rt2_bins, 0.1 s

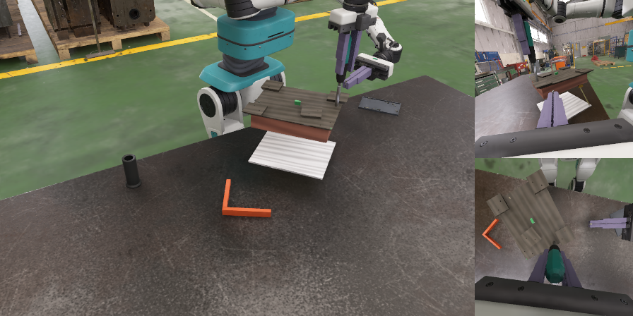R 503 -108 310, -1 -1 -100, 18 98 -1, 27. L 430 40 185, 0 -99 -14, -100 0 -1, 2. Base. Camera 1111 -1067 802, -60 54 -59, 67 74 0

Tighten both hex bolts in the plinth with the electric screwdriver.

0 128 129 129 128 128 169 222 128 128 128 128 128 128 255 128 128 128
